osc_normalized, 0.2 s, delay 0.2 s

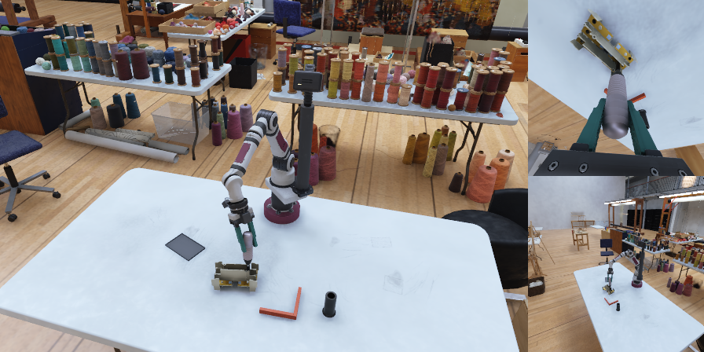R 329 319 201, -5 38 -93, -99 -12 1, 36. Camera 774 1251 1174, -40 -73 -55, -88 48 0

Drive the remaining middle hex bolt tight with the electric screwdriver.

[0.003, -0.013, 0.003, 0.000, 0.000, 0.000, 1.00]
